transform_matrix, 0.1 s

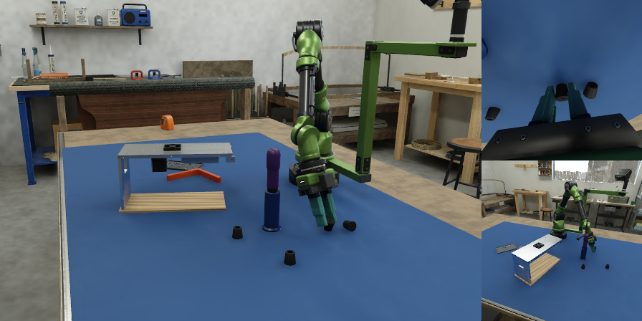R 182 359 31, -11 39 -92, -96 -26 0, 25. Camera 768 1223 473, -36 -89 -27, -93 38 1
matrix: 0.241 -0.965 -0.106 0.182 -0.883 -0.264 0.387 0.359 -0.402 0.000 -0.916 0.031; gripper: 0.025

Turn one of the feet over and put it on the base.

matrix: 0.256 -0.965 -0.064 0.182 -0.937 -0.263 0.228 0.361 -0.236 0.002 -0.972 0.036; gripper: 0.016
